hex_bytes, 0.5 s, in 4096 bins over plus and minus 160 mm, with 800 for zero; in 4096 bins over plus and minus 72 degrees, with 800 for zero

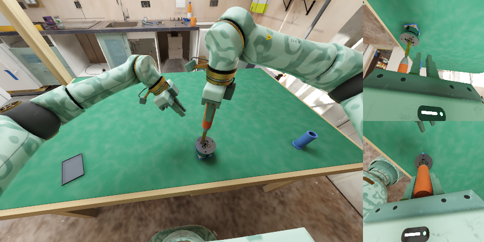R 93 277 283, 0 100 0, 39 0 92, 33. L 3 337 355, 61 79 -9, 15 0 99, 15. Base. Camera 524, 0 74 67, 100 0 0

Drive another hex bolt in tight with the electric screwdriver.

8007FF86A800800800FFF800800800800800800DDF800800800
